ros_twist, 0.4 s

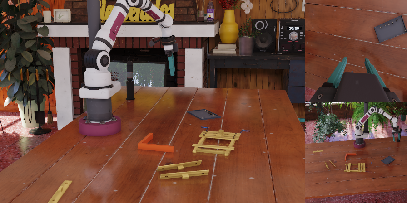R 230 440 179, 11 17 -98, 10 -98 -16, 55. Camera 556 -1611 514, -20 95 -23, 98 20 -1

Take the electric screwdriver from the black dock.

twist: {linear: {x: -0.189, y: 0.139, z: 0.056}, angular: {x: 0.01, y: -0.22, z: 1.40}}
gripper: {position: 0.055}
